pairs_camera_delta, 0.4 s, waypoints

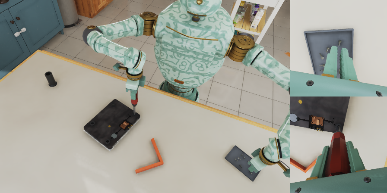R -49 -12 919, -4 63 78, 22 -75 62, 30. L 480 320 889, -4 63 78, -89 33 -31, 7. Base. Camera 1671, 4 -63 -78

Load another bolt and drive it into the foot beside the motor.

R: position x=+0 y=+3 z=+3 grip=-10 | L: position x=+0 y=+0 z=+0 grip=+1
